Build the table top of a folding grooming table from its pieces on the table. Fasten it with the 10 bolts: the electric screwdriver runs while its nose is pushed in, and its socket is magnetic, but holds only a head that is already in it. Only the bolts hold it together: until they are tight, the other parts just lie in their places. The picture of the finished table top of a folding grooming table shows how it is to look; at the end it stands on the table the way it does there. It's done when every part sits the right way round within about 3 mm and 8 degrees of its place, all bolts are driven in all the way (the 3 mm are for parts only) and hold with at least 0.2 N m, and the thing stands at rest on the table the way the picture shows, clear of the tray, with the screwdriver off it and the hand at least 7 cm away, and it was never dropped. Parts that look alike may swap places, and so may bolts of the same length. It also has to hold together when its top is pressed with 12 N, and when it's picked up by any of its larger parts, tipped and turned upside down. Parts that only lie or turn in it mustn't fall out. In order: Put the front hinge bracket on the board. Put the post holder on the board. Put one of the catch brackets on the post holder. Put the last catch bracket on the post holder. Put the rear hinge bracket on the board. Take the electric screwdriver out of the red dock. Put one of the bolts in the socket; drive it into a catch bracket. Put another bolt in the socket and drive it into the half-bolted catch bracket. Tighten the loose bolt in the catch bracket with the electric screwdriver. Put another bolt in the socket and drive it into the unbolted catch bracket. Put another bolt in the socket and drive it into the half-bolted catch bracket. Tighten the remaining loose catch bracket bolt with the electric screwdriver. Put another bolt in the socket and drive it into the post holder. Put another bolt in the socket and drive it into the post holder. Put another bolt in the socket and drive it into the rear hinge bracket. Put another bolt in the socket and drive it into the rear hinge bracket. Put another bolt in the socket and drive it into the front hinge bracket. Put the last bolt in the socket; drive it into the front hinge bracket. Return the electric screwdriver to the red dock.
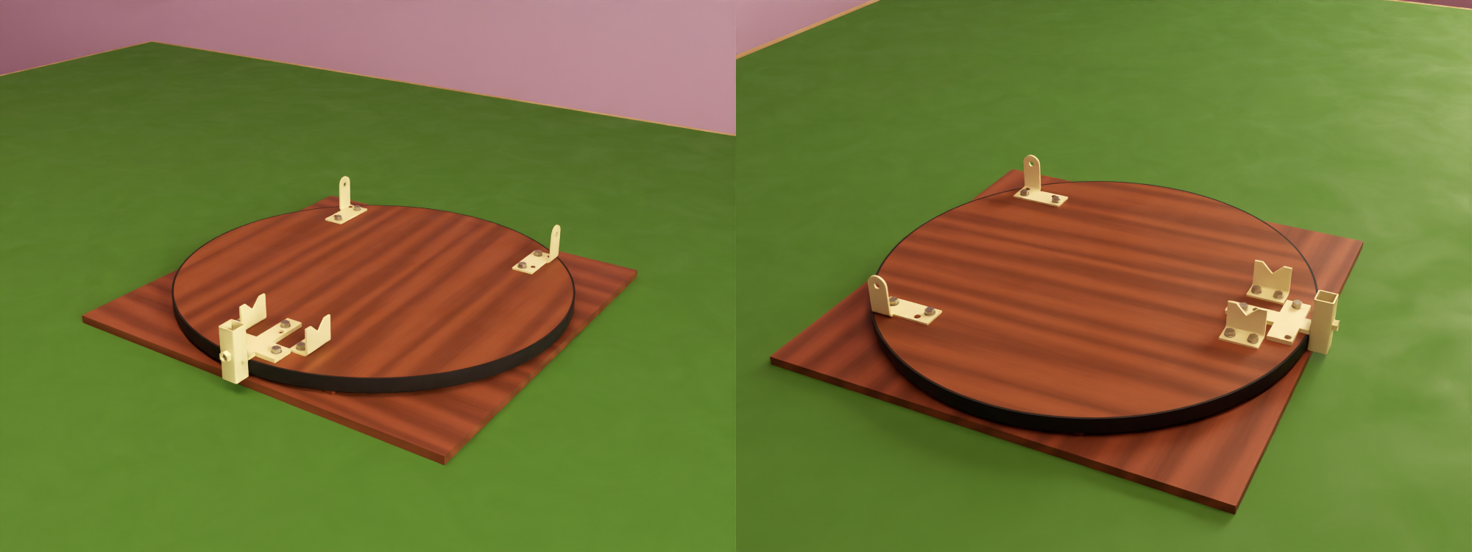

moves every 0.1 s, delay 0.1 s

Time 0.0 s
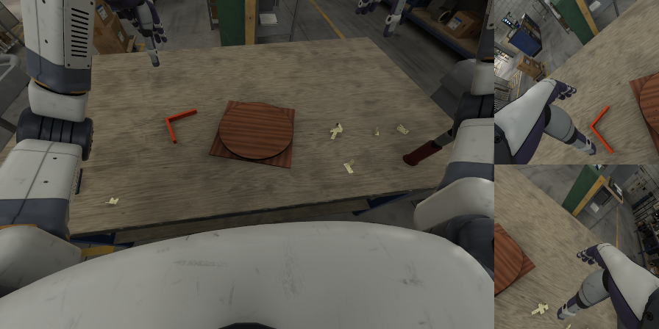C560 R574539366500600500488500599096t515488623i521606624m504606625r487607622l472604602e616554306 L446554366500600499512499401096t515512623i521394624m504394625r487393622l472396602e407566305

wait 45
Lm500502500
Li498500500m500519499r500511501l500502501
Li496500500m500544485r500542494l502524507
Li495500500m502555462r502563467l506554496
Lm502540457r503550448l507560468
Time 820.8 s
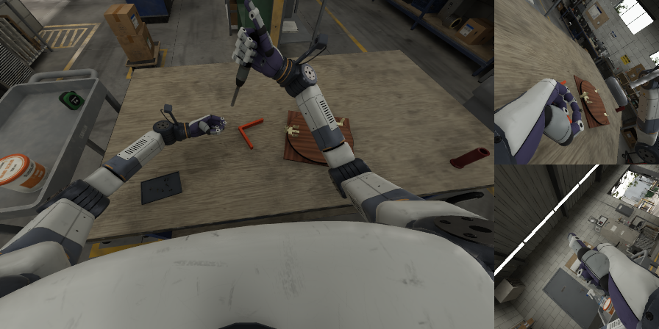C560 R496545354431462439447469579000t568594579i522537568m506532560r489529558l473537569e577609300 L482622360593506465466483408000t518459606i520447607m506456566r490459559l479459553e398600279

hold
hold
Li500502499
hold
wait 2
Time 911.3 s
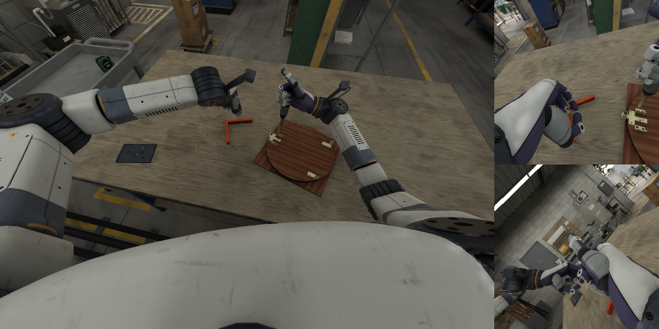C560 R525591366409490460462484591000t568594579i522537568m506532560r489529558l473537569e597612284 L496607367534594504512500401000t518463606i518443608m507456574r490460566l478461560e406560306

hold
hold
hold
hold
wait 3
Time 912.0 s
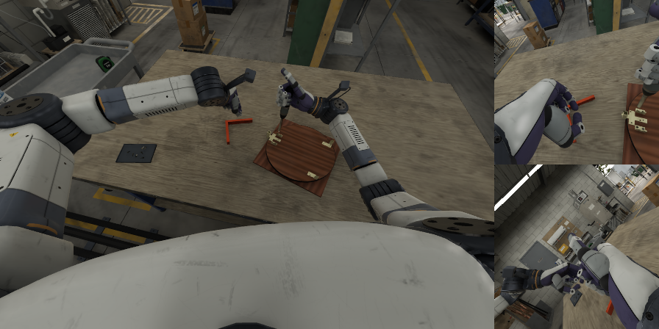C560 R525591366409490460462484591000t568594579i522537568m506532560r489529558l473537569e597612284 L496607367534594504512500401000t518463606i518443608m507456574r490460566l478461560e406560306

hold
hold
hold
hold
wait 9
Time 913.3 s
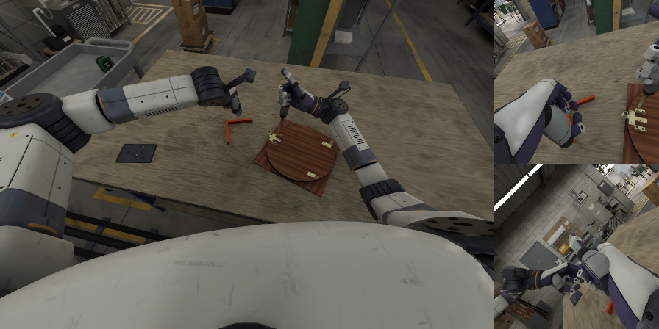C560 R525591366409490460462484591000t568594579i522537568m506532560r489529558l473537569e597612284 L496607367534594504512500401000t518463606i518443608m507456574r490460566l478461560e406560306

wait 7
R500500499
R501501499
R501502499
R501504499
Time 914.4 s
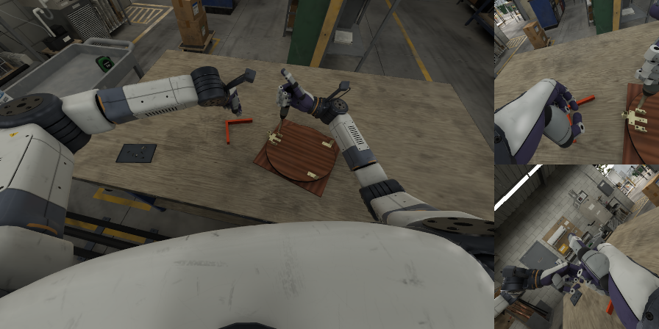C560 R525591366409490460462484591000t568594579i522537568m506532560r489529558l473537569e597612284 L496607367534594504512500401000t518463606i518443608m507456574r490460566l478461560e406560306

R500505499
R500506499
R499504499
hold
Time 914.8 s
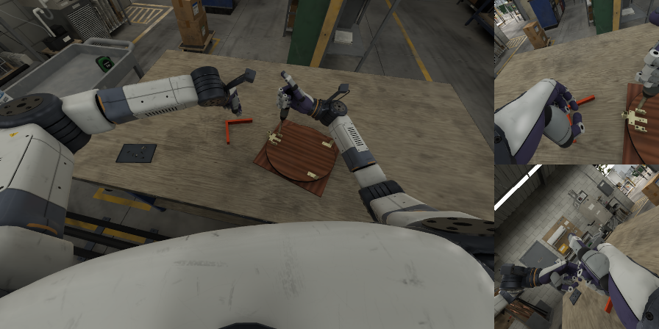C560 R525593365409490460462484591000t568594579i522537568m506532560r489529558l473537569e597612283 L496607367534594504512500401000t518463606i518443608m507456574r490460566l478461560e406560306

R500500500
hold
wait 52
R499500499
hold
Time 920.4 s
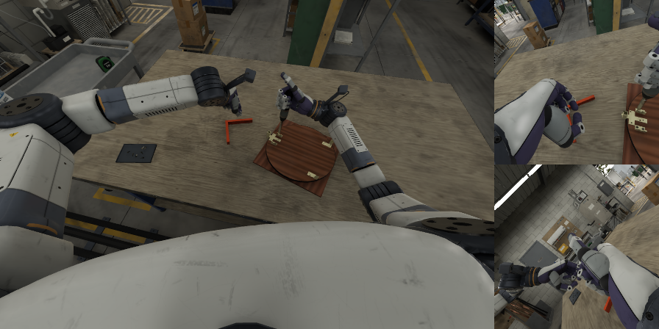C560 R525594365409490460462484591000t568594579i522537568m506532560r489529558l473537569e596612283 L496607367534594504512500401000t518463606i518443608m507456574r490460566l478461560e406560306

hold
R500500500
R500501500
R499501500
R499501500
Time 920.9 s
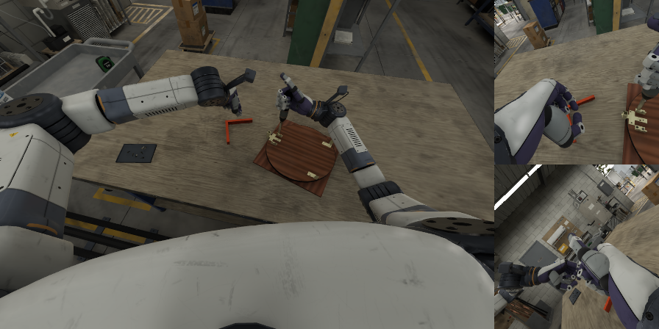C560 R525594365409490460462484591000t568594579i522537568m506532560r489529558l473537569e596613283 L496607367534594504512500401000t518463606i518443608m507456574r490460566l478461560e406560306

R500501500
R500501500
hold
hold
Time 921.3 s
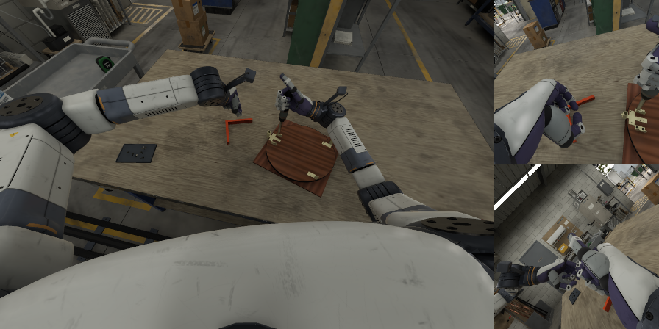C560 R525595365409490460462484591000t568594579i522537568m506532560r489529558l473537569e596613283 L496607367534594504512500401000t518463606i518443608m507456574r490460566l478461560e406560306

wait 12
R500500499
R500501499
R500502499
R500503499
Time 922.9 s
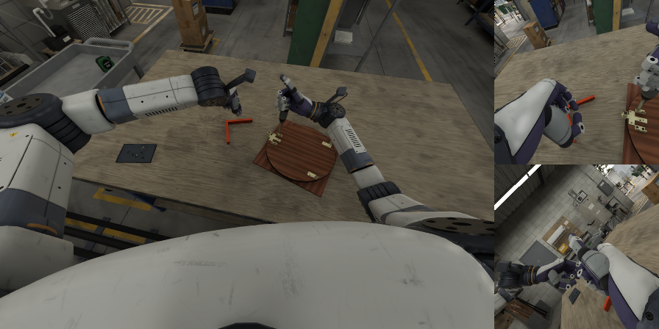C560 R525595365409490460462484591000t568594579i522537568m506532560r489529558l473537569e596613283 L496607367534594504512500401000t518463606i518443608m507456574r490460566l478461560e406560306

hold
R500501500
hold
hold
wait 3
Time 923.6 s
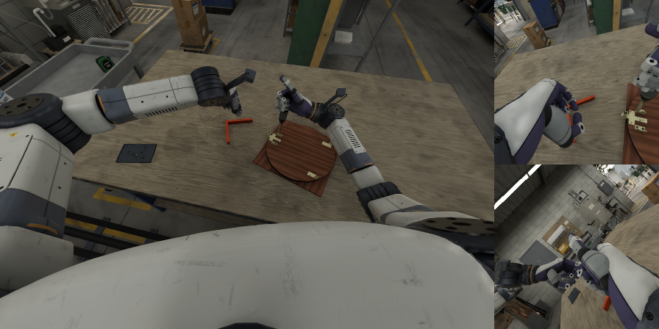C560 R525596365409490460462484591000t568594579i522537568m506532560r489529558l473537569e596613283 L496607367534594504512500401000t518463606i518443608m507456574r490460566l478461560e406560306

hold
hold
hold
hold
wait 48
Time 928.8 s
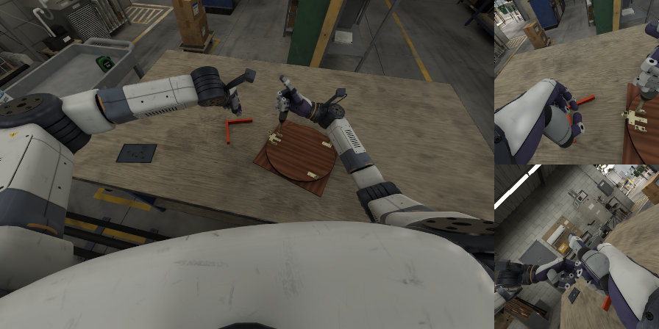C560 R525596365409490460462484591000t568594579i522537568m506532560r489529558l473537569e596613283 L496607367534594504512500401000t518463606i518443608m507456574r490460566l478461560e406560306

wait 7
R501503500
R501504500
R501505500
R500505501
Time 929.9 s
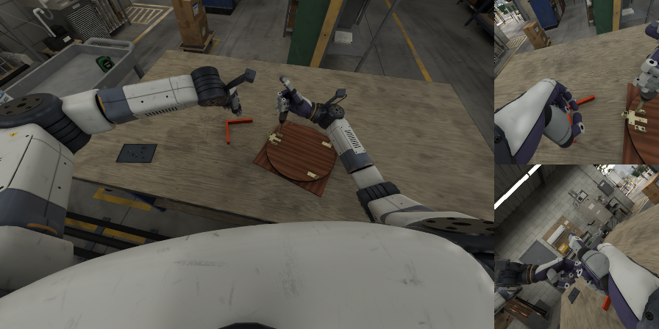C560 R525597365409490460462483591000t568594579i522537568m506532560r489529558l473537569e595613283 L496607367534594504512500401000t518463606i518443608m507456574r490460566l478461560e406560306

R500505501
R500505501
hold
hold
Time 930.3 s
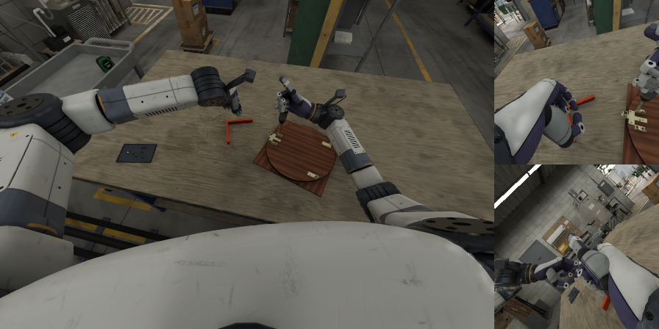C560 R525597365409491460461483591000t568594579i522537568m506532560r489529558l473537569e595613283 L496607367534594504512500401000t518463606i518443608m507456574r490460566l478461560e406560306

hold
R501504501
hold
hold
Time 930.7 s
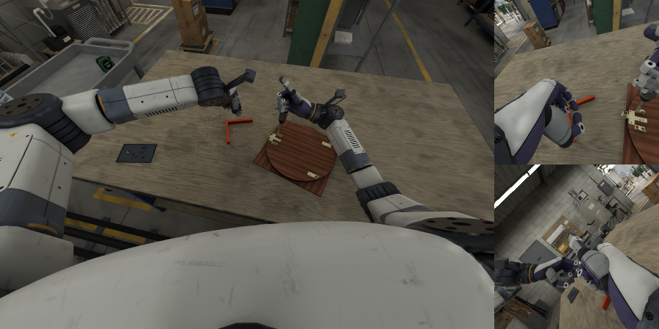C560 R525597365409491460461483591000t568594579i522537568m506532560r489529558l473537569e595613283 L496607367534594504512500401000t518463606i518443608m507456574r490460566l478461560e406560306

R501504501
R501503501
R502501501
R502500501
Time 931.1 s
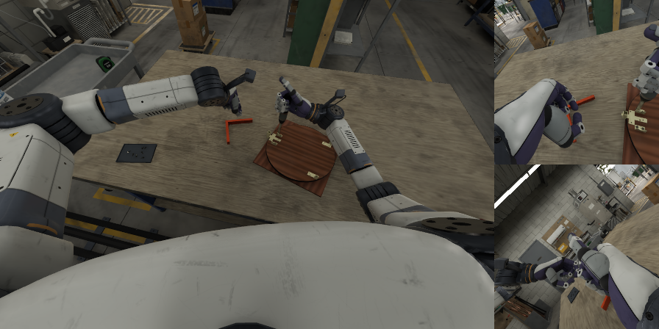C560 R525597365409491460461483591000t568594579i522537568m506532560r489529558l473537569e595613283 L496607367534594504512500401000t518463606i518443608m507456574r490460566l478461560e406560306

R501499501
R500499500
hold
R501500500
hold
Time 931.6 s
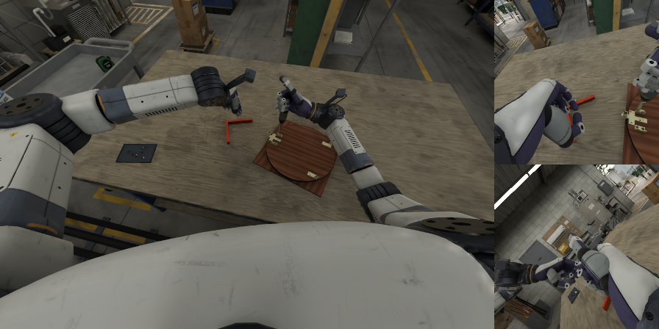C560 R525597365409490460461484591000t568594579i522537568m506532560r489529558l473537569e595613283 L496607367534594504512500401000t518463606i518443608m507456574r490460566l478461560e406560306

hold
hold
hold
hold
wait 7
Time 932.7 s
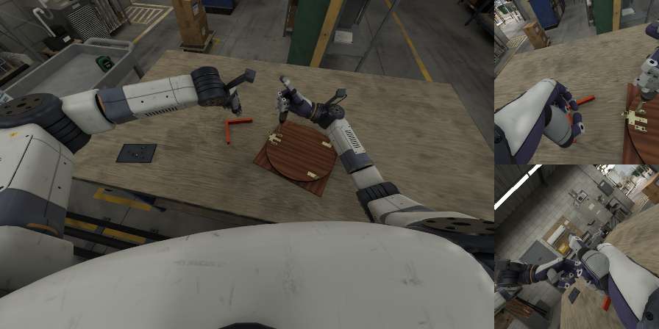C560 R525596365409490460461484591000t568594579i522537568m506532560r489529558l473537569e595613283 L496607367534594504512500401000t518463606i518443608m507456574r490460566l478461560e406560306

hold
hold
hold
hold
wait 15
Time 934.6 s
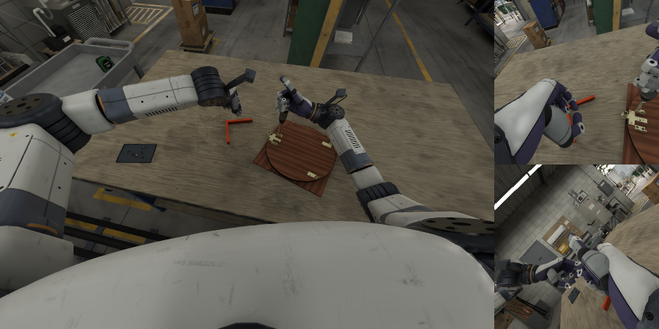C560 R525596365409490460461484591000t568594579i522537568m506532560r489529558l473537569e595613283 L496607367534594504512500401000t518463606i518443608m507456574r490460566l478461560e406560306

hold
hold
hold
hold
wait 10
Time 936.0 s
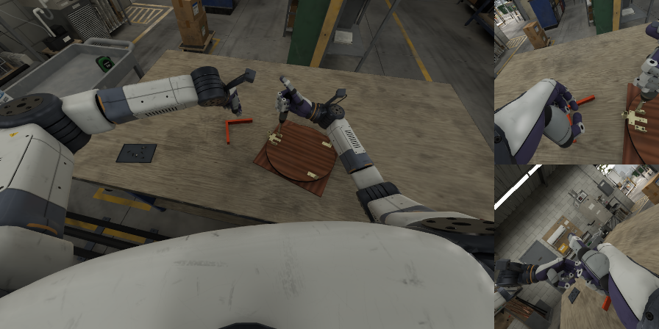C560 R525596365409490460461484591000t568594579i522537568m506532560r489529558l473537569e595613283 L496607367534594504512500401000t518463606i518443608m507456574r490460566l478461560e406560306

hold
hold
hold
hold
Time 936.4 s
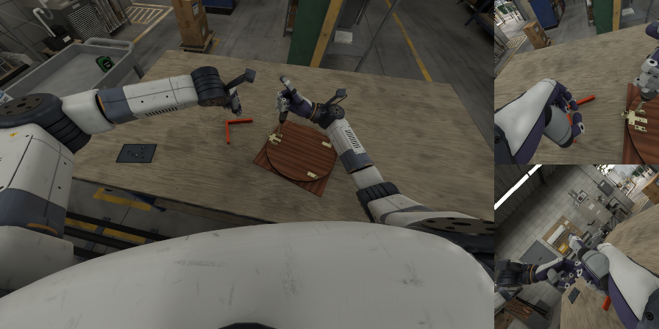C560 R525596365409490460461484591000t568594579i522537568m506532560r489529558l473537569e595613283 L496607367534594504512500401000t518463606i518443608m507456574r490460566l478461560e406560306

hold
hold
hold
hold
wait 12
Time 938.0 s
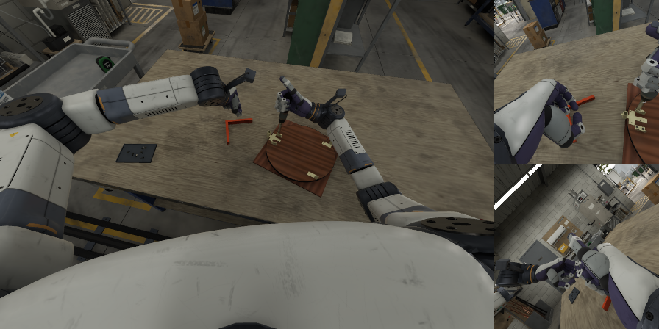C560 R525596365409490460461484591000t568594579i522537568m506532560r489529558l473537569e595613283 L496607367534594504512500401000t518463606i518443608m507456574r490460566l478461560e406560306

hold
hold
hold
hold
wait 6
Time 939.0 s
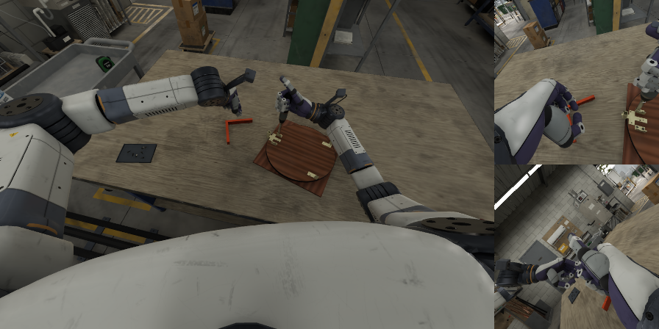C560 R525596365409490460461484591000t568594579i522537568m506532560r489529558l473537569e595613283 L496607367534594504512500401000t518463606i518443608m507456574r490460566l478461560e406560306

hold
hold
hold
hold
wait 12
